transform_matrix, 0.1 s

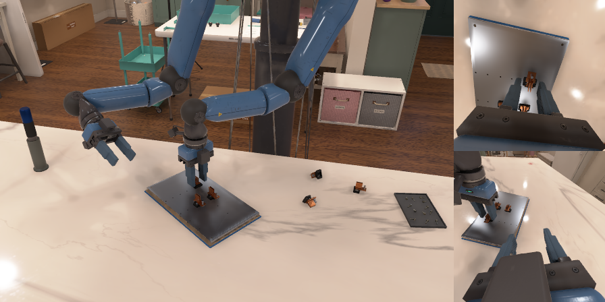R 496 -352 138, 40 78 -48, 91 -30 27, 58. L 418 -158 42, 0 0 -100, -82 57 0, 34. Camera 1369 166 747, -83 -20 -52, -24 97 0
right matrix: -0.068 0.915 0.399 0.496 0.550 -0.299 0.780 -0.352 0.832 0.272 -0.483 0.138; gripper: 0.058
left matrix: -0.570 -0.822 -0.002 0.418 -0.822 0.570 -0.005 -0.158 0.005 -0.001 -1.000 0.042; gripper: 0.034

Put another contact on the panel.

right matrix: -0.068 0.915 0.399 0.496 0.549 -0.299 0.780 -0.352 0.833 0.272 -0.482 0.138
left matrix: -0.570 -0.821 -0.002 0.418 -0.821 0.570 -0.005 -0.158 0.005 -0.001 -1.000 0.044
